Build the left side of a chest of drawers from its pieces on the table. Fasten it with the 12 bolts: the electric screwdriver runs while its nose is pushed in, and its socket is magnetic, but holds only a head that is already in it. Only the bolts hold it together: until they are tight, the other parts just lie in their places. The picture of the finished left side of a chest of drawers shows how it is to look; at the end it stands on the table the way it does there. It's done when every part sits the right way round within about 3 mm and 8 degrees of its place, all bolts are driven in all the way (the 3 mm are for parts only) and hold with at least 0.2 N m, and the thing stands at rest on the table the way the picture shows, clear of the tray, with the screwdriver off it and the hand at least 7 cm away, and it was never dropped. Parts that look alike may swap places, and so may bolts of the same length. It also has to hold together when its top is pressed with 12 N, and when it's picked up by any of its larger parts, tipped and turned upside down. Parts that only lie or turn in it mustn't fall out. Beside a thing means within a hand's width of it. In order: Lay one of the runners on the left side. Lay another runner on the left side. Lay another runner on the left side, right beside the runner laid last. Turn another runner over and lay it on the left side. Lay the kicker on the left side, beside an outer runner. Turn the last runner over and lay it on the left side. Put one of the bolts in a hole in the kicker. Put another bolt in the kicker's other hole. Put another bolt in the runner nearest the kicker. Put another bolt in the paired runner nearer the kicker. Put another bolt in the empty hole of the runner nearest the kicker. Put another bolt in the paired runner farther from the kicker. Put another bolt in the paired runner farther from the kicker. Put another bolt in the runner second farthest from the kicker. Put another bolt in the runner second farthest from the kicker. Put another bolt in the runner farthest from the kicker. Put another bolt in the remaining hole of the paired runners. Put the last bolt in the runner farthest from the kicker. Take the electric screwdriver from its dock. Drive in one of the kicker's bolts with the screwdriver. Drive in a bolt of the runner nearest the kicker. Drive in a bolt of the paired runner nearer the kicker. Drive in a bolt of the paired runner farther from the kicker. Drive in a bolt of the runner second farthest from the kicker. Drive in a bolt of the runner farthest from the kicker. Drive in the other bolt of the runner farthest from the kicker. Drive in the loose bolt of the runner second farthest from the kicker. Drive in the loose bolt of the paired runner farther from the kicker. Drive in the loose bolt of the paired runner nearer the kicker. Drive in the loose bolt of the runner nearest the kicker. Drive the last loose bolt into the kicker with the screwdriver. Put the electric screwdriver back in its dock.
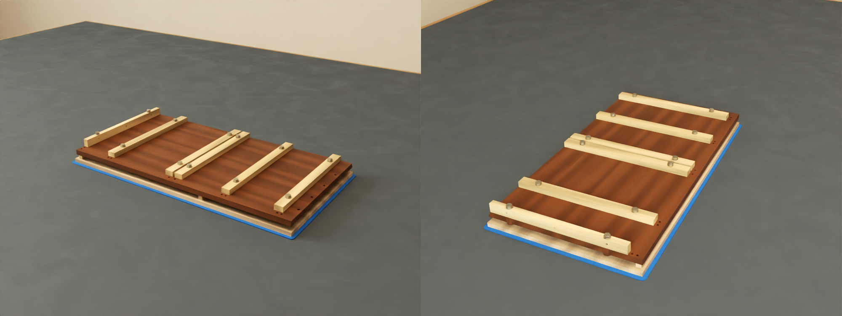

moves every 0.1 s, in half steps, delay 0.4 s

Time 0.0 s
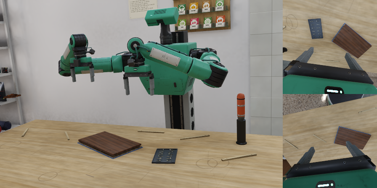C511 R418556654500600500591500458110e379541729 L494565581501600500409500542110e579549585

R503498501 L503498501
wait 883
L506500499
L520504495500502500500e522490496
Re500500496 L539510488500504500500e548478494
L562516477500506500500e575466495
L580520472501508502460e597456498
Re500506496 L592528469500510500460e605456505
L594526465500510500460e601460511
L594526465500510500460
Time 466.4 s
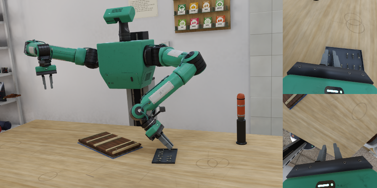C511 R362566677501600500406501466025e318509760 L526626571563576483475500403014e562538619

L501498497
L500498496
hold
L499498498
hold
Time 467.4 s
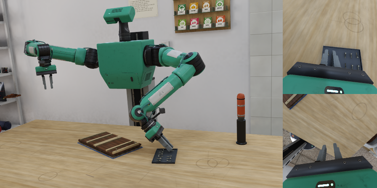C511 R362566677501600500406501466025e318509760 L525627569563576483474500403014e561539619

L495492509501480497500e479504494
L495490507500482500500
L496496506500488500500
hold
hold
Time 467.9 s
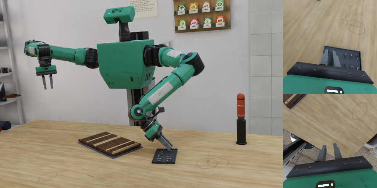C511 R362566677501600500406501466025e318509760 L525626570565575489483501401014e560539619

hold
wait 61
L503504501498496501500
L506510499498490501500
L509514500500490500500
L505512502500494500500
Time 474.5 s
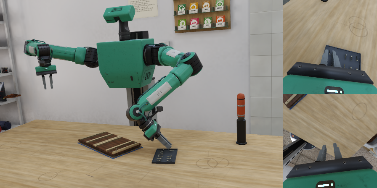C511 R362566677501600500406501466025e318508760 L524625571566575494490501401014e557539618

L503508501
hold
L501498502
L501498502500500500487
hold
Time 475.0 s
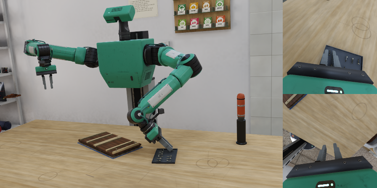C511 R362566677501600500406501466025e318508760 L525628570566575498496500400014e557541618

hold
hold
hold
hold
hold
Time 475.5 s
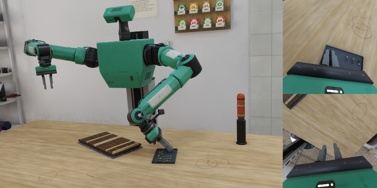C511 R362566677501600500406501466025e318508760 L525628570566575498496500400007e556541618

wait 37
L499488503499502503500
L497474504
L491464504500504509500
L479462508502510519500
L469466510502516528500
L466474512503518530500
L464482513503516530500e529486510
Re500500496 L462486514506516530500
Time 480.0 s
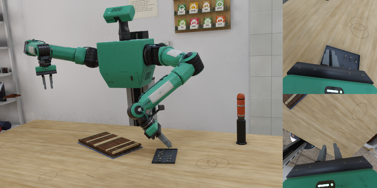C511 R362566677501600500406501466025e318508760 L523623571561579496493500400007e559539619

L463486516508518530500e528496513
L463488516508518530500
L466496517508516530500
L463490516509516531500
L463492516509518529500
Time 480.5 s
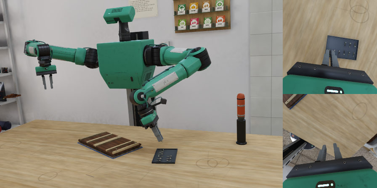C511 R362566677501600501406501466025e318509760 L514618574539592491478500402007e569534622

L463494516511518528500
L462494518511518528500
L463494520512516530500
L465494519514516529500e504506503
L465496519515518526500
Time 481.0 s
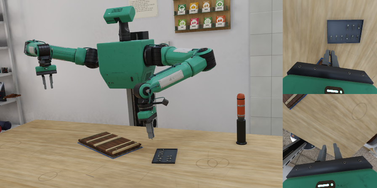C511 R362566677501600500406501466025e318509760 L503615578508600496461499408007e576535626

L463496520515518526500
L463498520517518525500
L465498519517518525500
L466500521517516525500
L466500521518516524500
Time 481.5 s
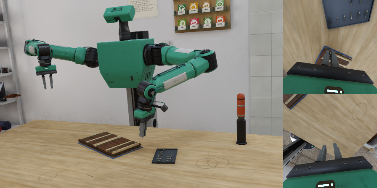C511 R362566677501600500406501466025e318508759 L493614583482598510446498416007e579538627

L468502522520518524500
L468508522520518524500
L468512522521516521500
L474516519518514518500
L484520512512510512500
